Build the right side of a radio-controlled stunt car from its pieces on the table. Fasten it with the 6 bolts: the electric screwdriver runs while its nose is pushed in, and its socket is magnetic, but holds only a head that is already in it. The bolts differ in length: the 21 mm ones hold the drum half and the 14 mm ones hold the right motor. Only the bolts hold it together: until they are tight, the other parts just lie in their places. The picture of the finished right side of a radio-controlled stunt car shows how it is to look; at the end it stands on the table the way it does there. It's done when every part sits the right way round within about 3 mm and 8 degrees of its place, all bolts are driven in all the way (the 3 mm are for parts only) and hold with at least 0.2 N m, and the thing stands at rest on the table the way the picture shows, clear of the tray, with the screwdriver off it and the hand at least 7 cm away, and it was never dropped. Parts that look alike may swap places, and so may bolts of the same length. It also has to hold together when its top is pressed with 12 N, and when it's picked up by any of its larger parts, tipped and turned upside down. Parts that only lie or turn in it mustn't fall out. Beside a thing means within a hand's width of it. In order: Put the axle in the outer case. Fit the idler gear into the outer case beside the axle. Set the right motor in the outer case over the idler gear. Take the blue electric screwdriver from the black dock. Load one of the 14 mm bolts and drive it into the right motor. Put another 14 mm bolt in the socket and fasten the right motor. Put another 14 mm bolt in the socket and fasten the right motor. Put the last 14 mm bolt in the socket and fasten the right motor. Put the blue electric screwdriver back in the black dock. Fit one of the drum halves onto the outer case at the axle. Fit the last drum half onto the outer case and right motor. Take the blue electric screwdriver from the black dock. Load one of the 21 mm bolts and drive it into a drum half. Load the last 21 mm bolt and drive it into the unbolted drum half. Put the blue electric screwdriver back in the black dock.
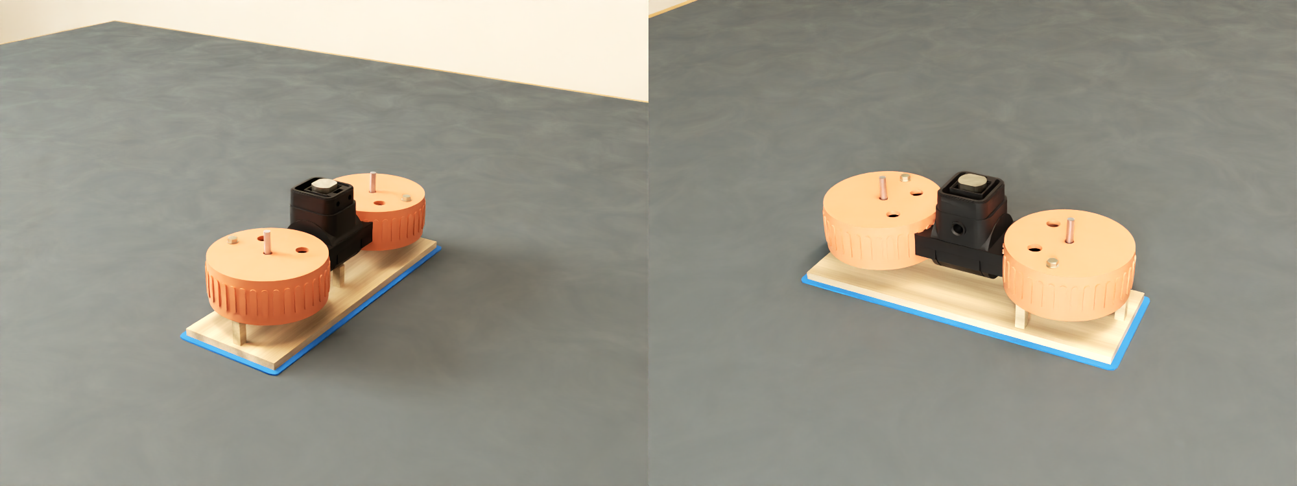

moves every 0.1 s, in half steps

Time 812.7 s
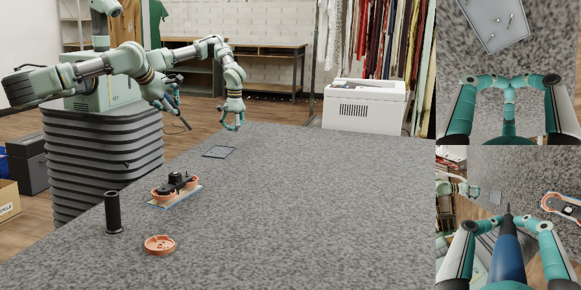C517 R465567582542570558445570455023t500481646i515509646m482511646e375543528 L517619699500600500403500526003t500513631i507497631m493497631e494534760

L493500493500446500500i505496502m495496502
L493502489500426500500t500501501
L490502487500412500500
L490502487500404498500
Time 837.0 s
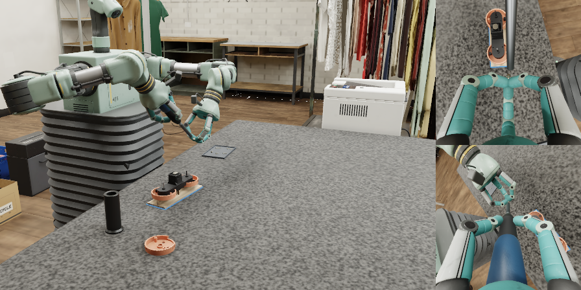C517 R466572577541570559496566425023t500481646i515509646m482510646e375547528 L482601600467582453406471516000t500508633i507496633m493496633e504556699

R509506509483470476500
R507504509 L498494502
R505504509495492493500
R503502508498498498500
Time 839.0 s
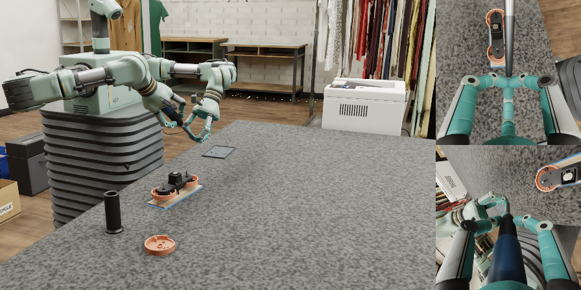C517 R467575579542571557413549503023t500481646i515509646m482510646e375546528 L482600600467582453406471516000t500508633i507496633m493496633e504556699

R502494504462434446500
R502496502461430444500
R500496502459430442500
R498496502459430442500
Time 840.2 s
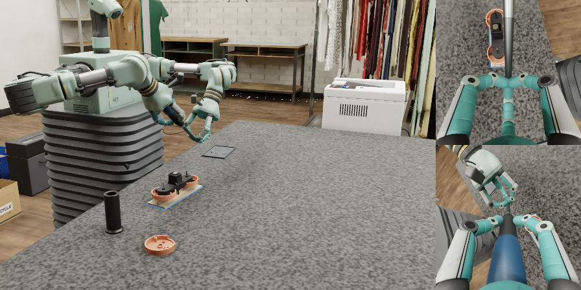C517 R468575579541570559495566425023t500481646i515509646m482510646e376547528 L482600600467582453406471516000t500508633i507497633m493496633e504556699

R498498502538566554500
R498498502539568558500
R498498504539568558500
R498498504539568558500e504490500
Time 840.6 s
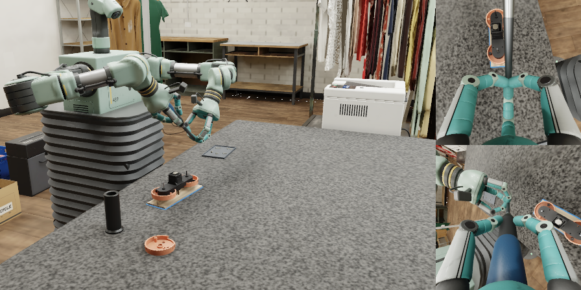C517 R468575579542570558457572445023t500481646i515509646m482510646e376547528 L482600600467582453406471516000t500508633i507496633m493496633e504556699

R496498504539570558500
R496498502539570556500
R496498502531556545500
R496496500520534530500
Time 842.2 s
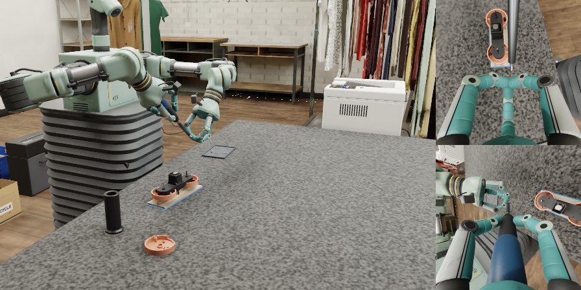C517 R464571576542570558443570457023t500481646i515509646m482510646e372546528 L482600600467582453406471516000t500506633i506497633m494496632e504555699

hold
hold
hold
hold
hold
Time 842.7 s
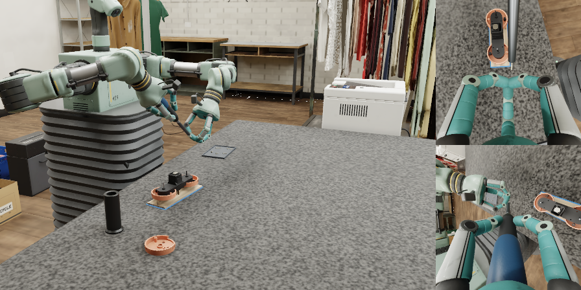C517 R464570575542570558446570454023t500481646i515509646m482510646e372546528 L482601600467582453406471516000t500506633i506497633m494496632e504555699

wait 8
Ri472483479
hold
hold
hold
hold
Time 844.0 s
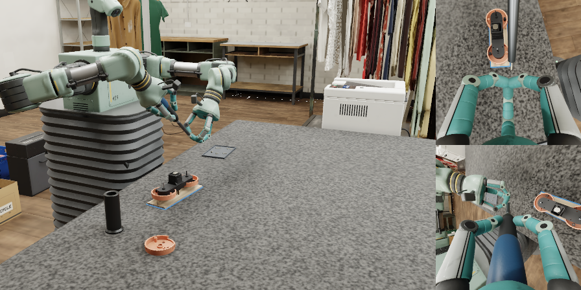C517 R464570575542570558446570454023t500481646i515509646m482510646e372546528 L482601600467582453406471516000t500506633i506497633m494496632e504555699

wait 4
Rm531479475
hold
R498492500 L499500510502500500500t500498498i496501497m504503497
R496486496498500502500 L500504520504500500500t500501499i499499498m500501499
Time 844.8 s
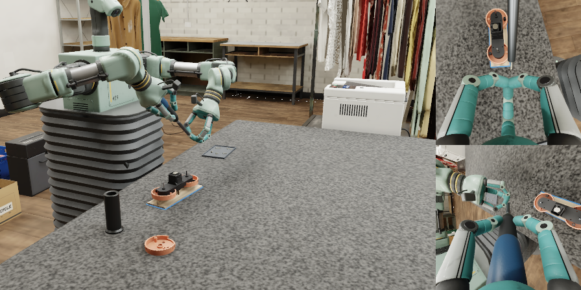C517 R464570575542570558446570454023t500481646i515509646m482510646e372546528 L482601601467582453406471516000t500507633i507497633m494496632e504555699

R499482490495500507500 L505512542510498497500t500504500i502498500m497499500
R504482485487498514500 L509518565515494494500t500504500i503497500m497498500
R520490484477494525500i471484479 L514526591521492490500
R537500486464492536500e607438518 L519534613525488489500
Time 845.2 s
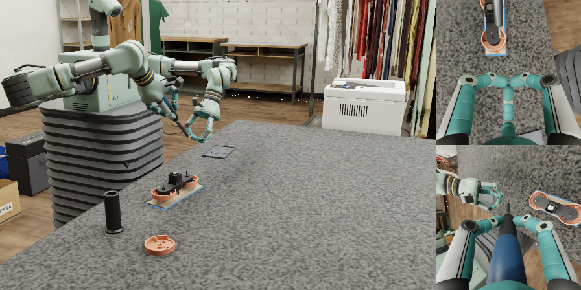C517 R465569573535577554441563449023t500481646i515509646m482510646e376543528 L483604610471586459404473511005t500511632i509495633m491495632e505553704

R555510492453488548500 L522540626529488487500
R570522496444488555500i472484479 L523544634531488486500
R578530497440488559500 L526546636531488486500
R580536499440488559500 L526546636530486484500
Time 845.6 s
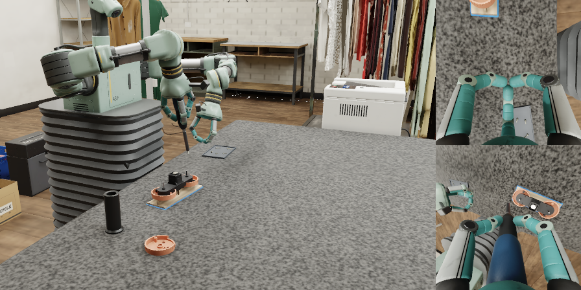C517 R475574571508595531432528432023t500481646i515509646m482510646e399531534 L488611631480594471402479501006t500511632i510494633m491494632e506550716

R572542500446490552500 L523546634530486484500
R559546503453490544500 L521548632530486484500
R541546503465492530500 L521548632530486482500
R522546501478496519500 L521546632530486482500
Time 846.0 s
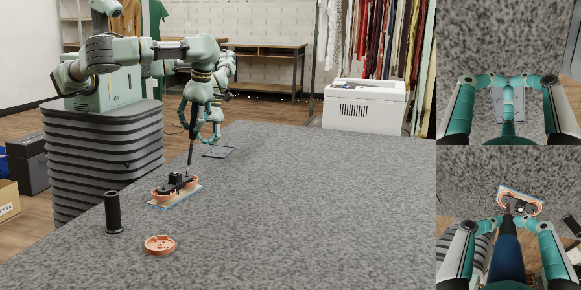C517 R483581570484598508433496426023t500481646i515509646m482510646e422523548 L492619651489598485401488491006t500511632i510494633m491494632e506548727

R510538499487498510500 L518542625528486483500
R504528498 L515538613524488485500
R502516500 L510532589521490488500
L508524568515494490500
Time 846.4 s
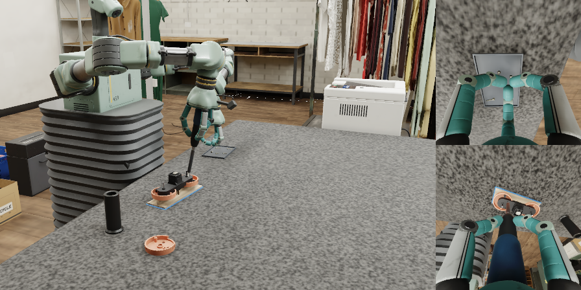C517 R484586570481598504434491425023t500481646i515509646m482510646e426524551 L494625667497600496401496484006t500511632i510494633m491494632e504547736

L505514542509496493500
R498498500
hold
hold
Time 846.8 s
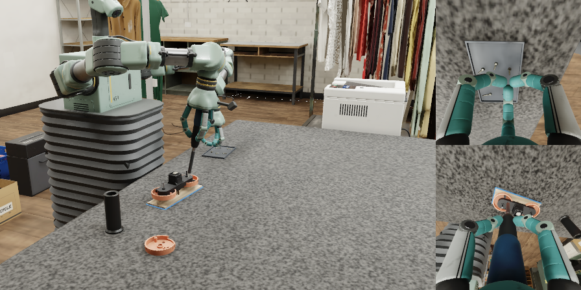C517 R484587570481598504434491425023t500481646i515509646m482510646e426525551 L495627672500600500402500482006t500511632i510494633m491494632e504547739

hold
hold
hold
hold
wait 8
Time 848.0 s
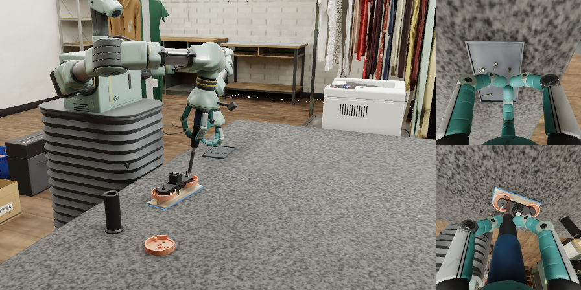C517 R484587570481598504434491425023t500481646i515509646m482510646e426525551 L495627672500600500402500482006t500511632i510494633m491494632e504547739

Rm531480475
hold
hold
hold
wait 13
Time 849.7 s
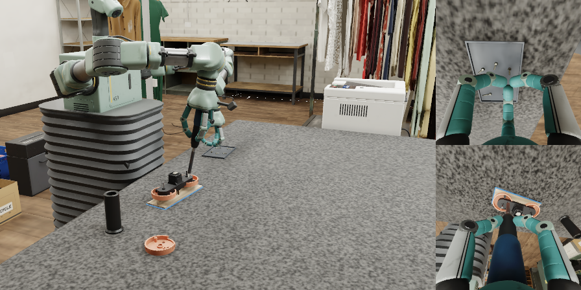C517 R484587570481598504434491425023t500481646i515509646m482510646e426525551 L495627672500600500402500482006t500511632i510494633m491494632e504547739

hold
hold
hold
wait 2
R494498503i472483480
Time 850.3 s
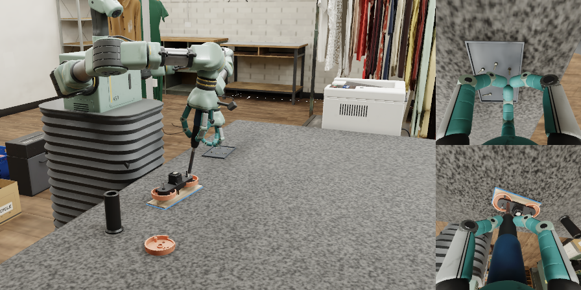C517 R484587570481598504434491425023t500481646i515509646m482510646e426525551 L495627672500600500402500482006t500511632i510494633m491494632e504547739

R493502505
R493504505
R494506505
R496504502
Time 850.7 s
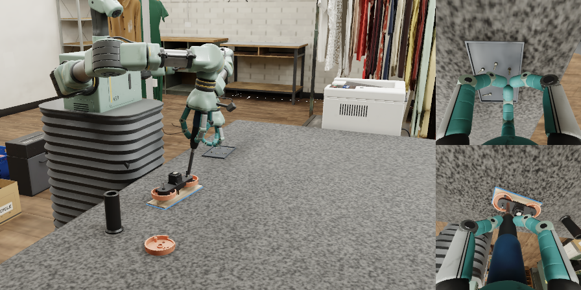C517 R484588570481598504434491425022t500481646i515509646m482510646e426525551 L495627672500600500402500482006t500511632i510494633m491494632e504547739

R496504502
hold
R496500500
R498500500
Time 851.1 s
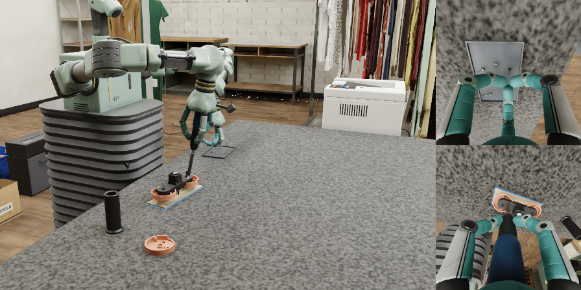C517 R484589570482598504434491425022t500481646i515509646m482510646e426526550 L495627672500600500402500482006t500511632i510494633m491494632e504547739

R498500502
Ri472484480
R500498502
hold
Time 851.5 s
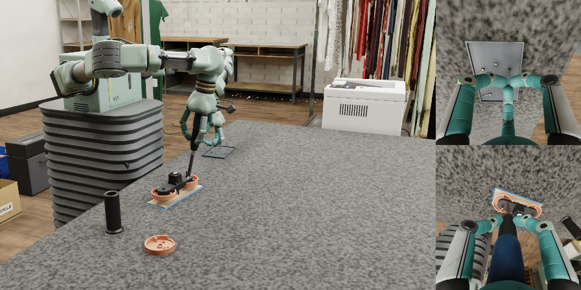C517 R484589570482598504434491425022t500481646i515509646m482510646e426526550 L495627672500600500402500482006t500511632i510494633m491494632e504547739

R500498500
R500498500
hold
R500498502
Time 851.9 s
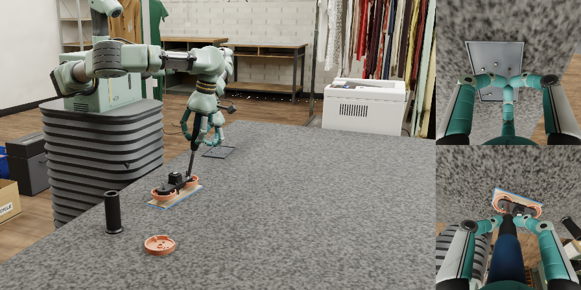C517 R484589570481598504434490425022t500481646i515509646m482510646e426526551 L495627672500600500402500482006t500511632i510494633m491494632e504547739

R500498502
hold
R500498500m531479475
R496496500500500496500
R490496501499500492500
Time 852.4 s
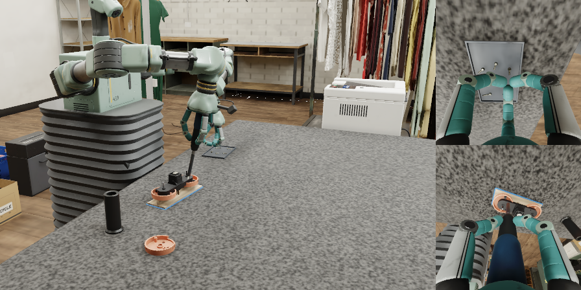C517 R484589570481598504434490425022t500481646i515509646m482510646e427526551 L495627672500600500402500482006t500511632i510494633m491494632e504547739

R486494504499500490500
R482494504499500488500
R482494504498500486500
R480494504498500486500
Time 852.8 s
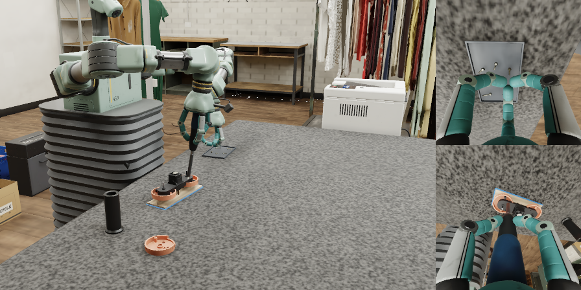C517 R482589570486599503434493425022t500481646i515509646m482510646e423527548 L495627672500600500402500482006t500511632i510494633m491494632e504547739

R480496504498500486500
R481496506499500488500
R482498504497500488500
R481498506497500488500
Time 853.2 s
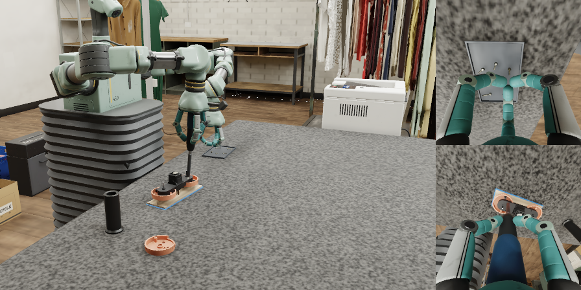C517 R480589571492600502434496425022t500481646i515509646m482510646e418527544 L495627672500600500402500482006t500511632i510494633m491494632e504547739

R480498504497500488500
R481498506499500488500
R480498504499500488500
R484500504499500490500
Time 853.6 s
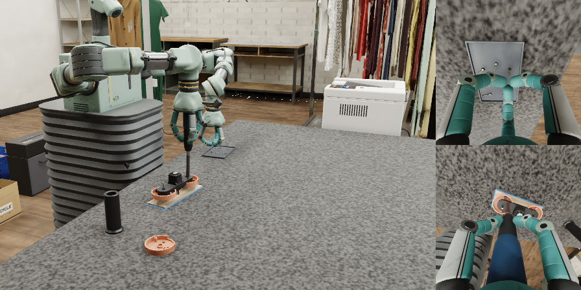C517 R478590571499600501433500425022t500481646i515509646m482510646e414528542 L495627672500600500402500482006t500511632i510494633m491494632e504547739

R488502503
R494504503
hold
R498500502
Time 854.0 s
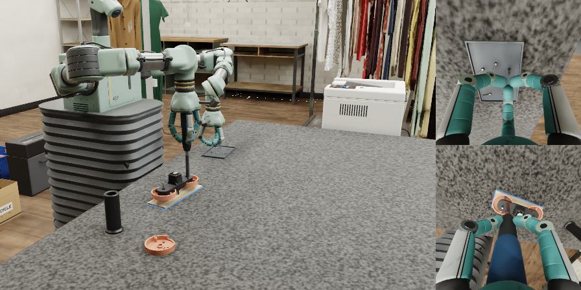C517 R477590572502600500433501426022t500481646i515509646m482510646e412529540 L495627672500600500402500482006t500511632i510494633m491494632e504547738

hold
R498498500
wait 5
Re503492506
hold
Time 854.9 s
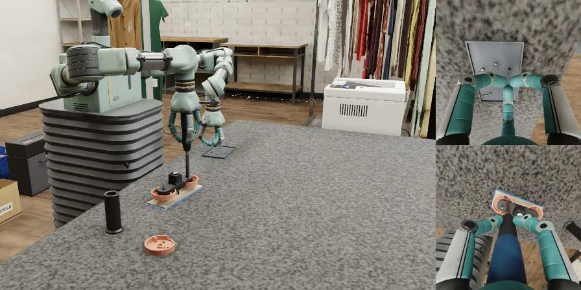C517 R477590571502600500433501425022t500481646i515509646m482510646e412529541 L495627672500600500402500482006t500511632i510494633m491494632e504547738

hold
R498498502
hold
hold
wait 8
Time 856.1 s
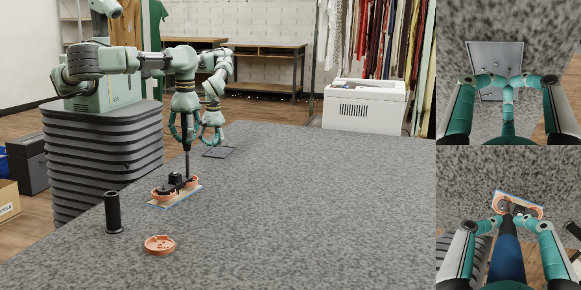C517 R477590572502600500433501426022t500481646i515509646m482510646e412527541 L495627672500600500402500482006t500511632i510494633m491494632e504547739

hold
hold
hold
hold
hold
Ri472485480
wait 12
R498504502
R498510502
R498516502
R498520500i472484480
